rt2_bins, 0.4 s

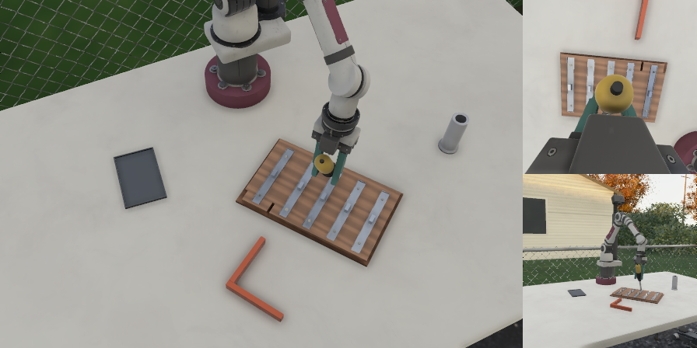R 421 18 131, 9 -13 -99, -81 -58 0, 32. Camera 942 -367 1071, -51 23 -83, 42 91 0

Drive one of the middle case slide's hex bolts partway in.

0 128 128 132 128 128 128 255
